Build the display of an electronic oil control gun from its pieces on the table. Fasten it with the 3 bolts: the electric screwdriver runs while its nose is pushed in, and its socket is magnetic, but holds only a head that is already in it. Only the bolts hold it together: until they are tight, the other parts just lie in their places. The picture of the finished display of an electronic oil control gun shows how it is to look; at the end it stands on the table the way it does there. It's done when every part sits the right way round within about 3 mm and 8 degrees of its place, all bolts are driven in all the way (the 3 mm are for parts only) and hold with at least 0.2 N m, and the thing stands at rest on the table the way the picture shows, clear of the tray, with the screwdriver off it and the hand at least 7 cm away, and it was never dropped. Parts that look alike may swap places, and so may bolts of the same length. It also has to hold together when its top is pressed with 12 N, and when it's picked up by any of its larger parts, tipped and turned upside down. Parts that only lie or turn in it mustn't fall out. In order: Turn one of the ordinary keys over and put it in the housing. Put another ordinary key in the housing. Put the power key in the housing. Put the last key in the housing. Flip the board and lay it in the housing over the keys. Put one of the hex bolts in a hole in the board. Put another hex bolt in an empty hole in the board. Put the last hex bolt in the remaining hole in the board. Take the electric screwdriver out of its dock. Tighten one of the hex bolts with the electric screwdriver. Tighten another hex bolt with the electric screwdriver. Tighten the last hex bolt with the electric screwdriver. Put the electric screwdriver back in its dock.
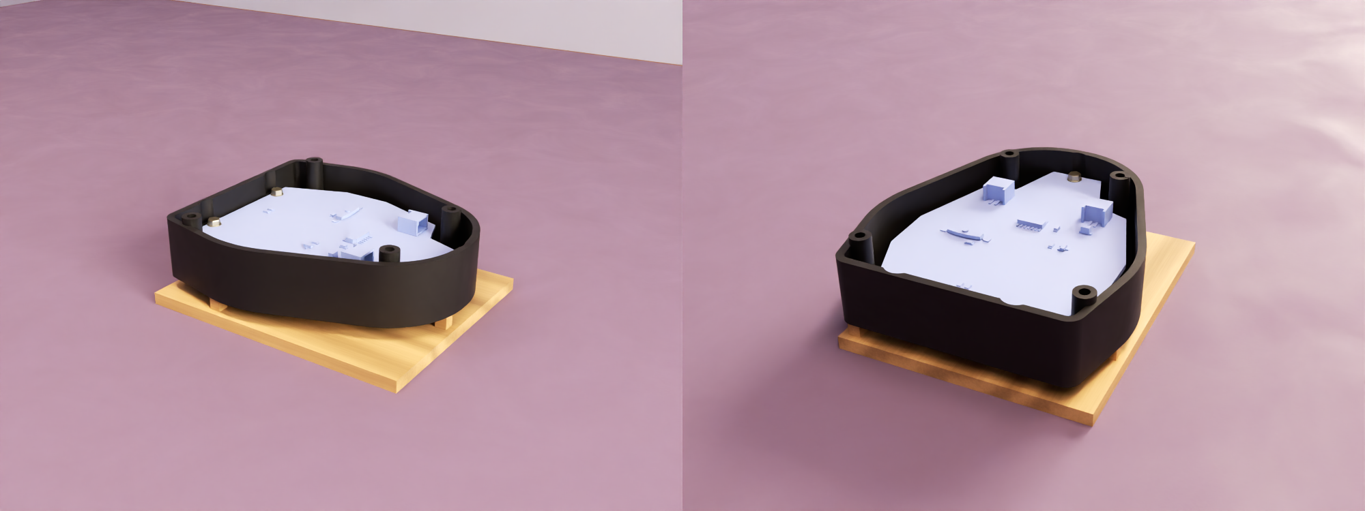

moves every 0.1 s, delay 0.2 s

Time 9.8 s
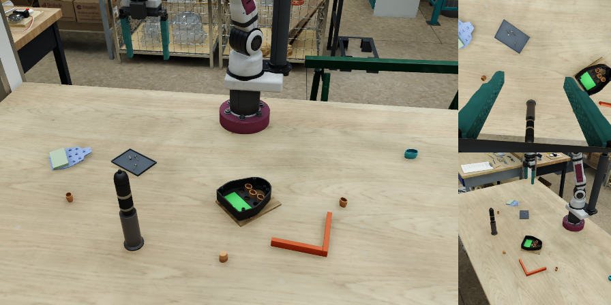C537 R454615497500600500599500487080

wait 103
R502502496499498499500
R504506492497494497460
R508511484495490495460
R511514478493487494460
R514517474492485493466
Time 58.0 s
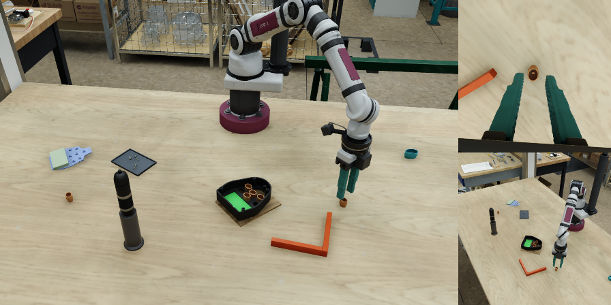C537 R579692457500600499578500562029

R500510499
R500506500
hold
hold
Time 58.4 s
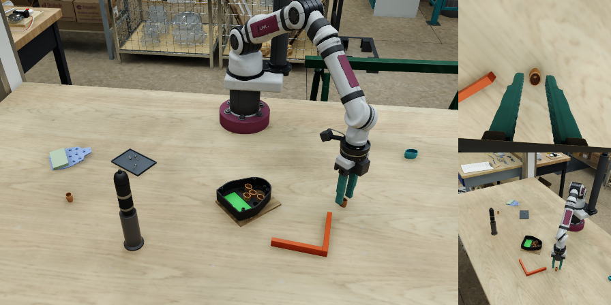C537 R579696456500600500578500562029

R500499500500500500471
hold
hold
hold
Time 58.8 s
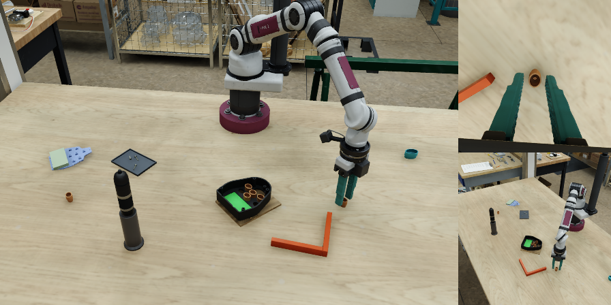C537 R579697456500600499578500562024

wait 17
R500499500
R500493500
R498485500
R490479501500499499500
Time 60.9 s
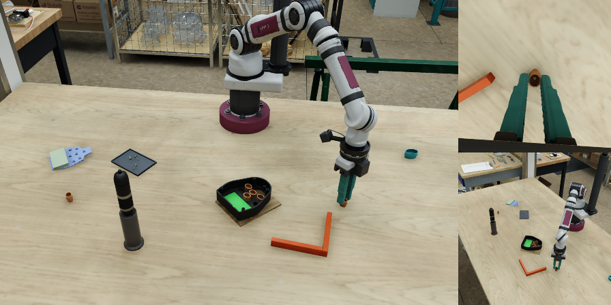C537 R579696456500600499578500562015

R479476501500499497500
R466478500499500495500
R456483499498500495500
R451487498497500495500
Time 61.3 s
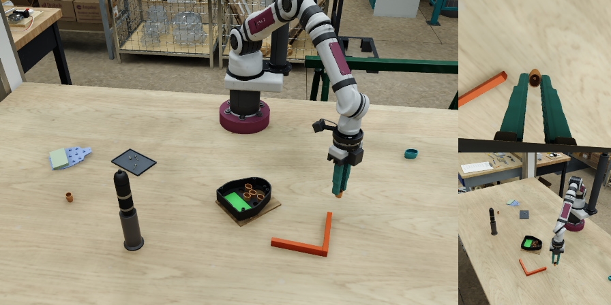C537 R573687456504600498578498563015

R450489498496501496500
R448491498495501497500
R447495498494502497500
R447499498494503498500
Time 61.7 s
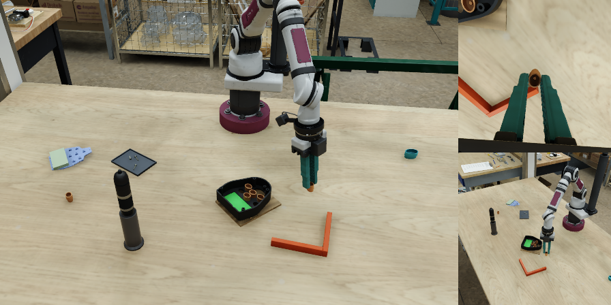C537 R552682455512599493578495562015

R449504499493503500500
R453508498493503502500
R459512498494503502500
R472516499
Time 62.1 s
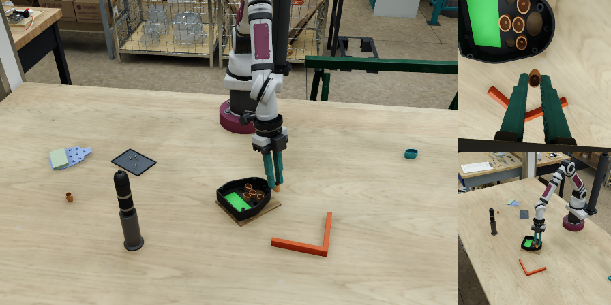C537 R531682454515597483580498560015

R485519499498501502500
R494516500
R498511500
R500506500
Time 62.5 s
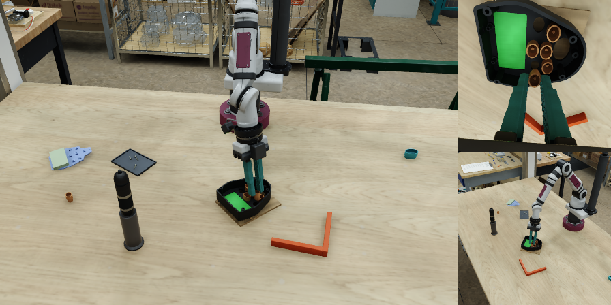C537 R521689454513597478581502558015

hold
hold
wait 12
R500502500
R501504500501500499500
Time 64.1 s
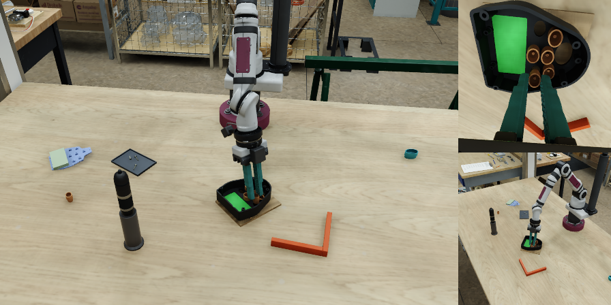C537 R521691454512597478581503558015

R501505500
R500504500500500500500
R500502500500500501500
R500501500502500501500
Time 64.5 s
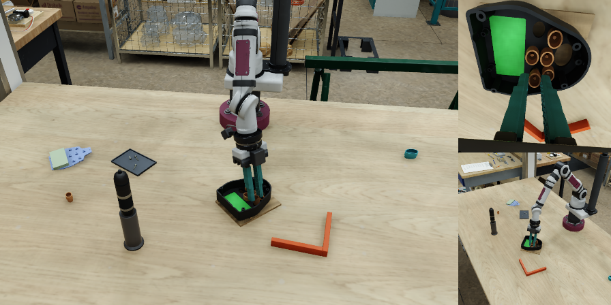C537 R521692454513597479581502558015

R500501500505500503500
R500501499507500505500
R501501499508500506500
R501501499508500506500
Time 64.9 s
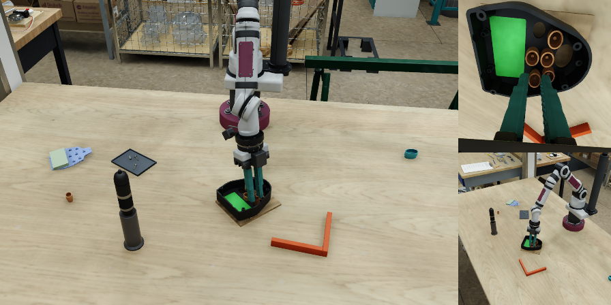C537 R521693454510598483581502558015

R501501499508500506500
R500501499507500505500
R500501499505500503500
hold
